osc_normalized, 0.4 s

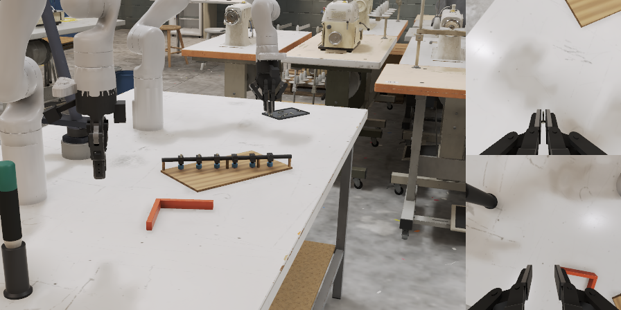R 349 -481 932, 0 -1 -100, -45 89 -1, 34. L 437 435 847, 13 -25 -96, -87 -50 1, 6. Camera 946 -1486 1326, -30 90 -31, 95 32 1

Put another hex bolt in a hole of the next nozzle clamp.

[0.000, 0.000, 0.000, 0.000, 0.000, 0.000, 0.20, 0.020, -0.559, 0.041, 0.247, 0.099, -0.273, 0.99]
